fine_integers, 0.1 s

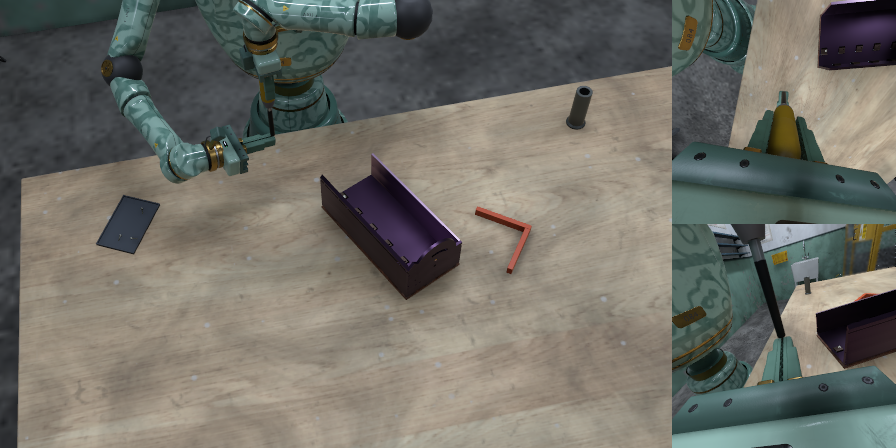R 365 -5 158, -49 86 -16, 87 50 0, 2. L 359 6 319, 0 0 -100, 93 37 0, 30. Base. Camera 1641 265 1621, -58 -6 -81, -6 100 -3
36543,-516,15827,-8993,-15553,-7673,162,35937,585,31885,17601,25970,-37,3050,0,0,0

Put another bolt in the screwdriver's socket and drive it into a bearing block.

36521,-490,15847,-8989,-15551,-7675,17,35898,572,31951,15867,27066,-39,0,3,-21,-1
